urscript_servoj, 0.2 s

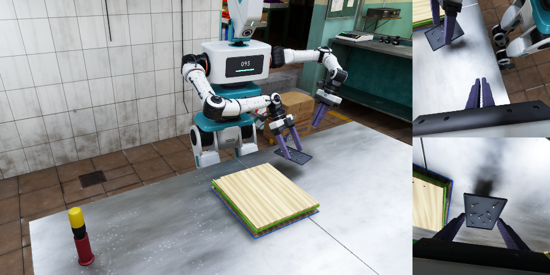R joints 72 5 -94 101 37 -81 -101, 462 108 841, 53 21 -82, -38 93 0, 96. L joints 114 92 -120 121 -76 75 -63, 330 331 889, 0 -34 -94, -100 0 0, 6. Torso joints 342. Base. Camera 1407 -735 1555, -81 35 -47, 39 92 2
servoj([1.2546, 0.0828, -1.6381, 1.7695, 0.6483, -1.4059, -1.7712]) # right
rq_move(65) # right
servoj([1.9909, 1.5997, -2.1011, 2.1191, -1.3286, 1.3168, -1.1009]) # left
rq_move(243) # left
set_torso([0.342])
set_base([0.000, 0.000, 0.0000])

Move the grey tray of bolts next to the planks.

servoj([1.2323, 0.0809, -1.6588, 1.7543, 0.6192, -1.3844, -1.7632]) # right
rq_move(84) # right
servoj([1.9911, 1.6018, -2.1009, 2.1210, -1.3294, 1.3168, -1.1008]) # left
rq_move(239) # left
set_base([0.000, 0.000, 0.0002])
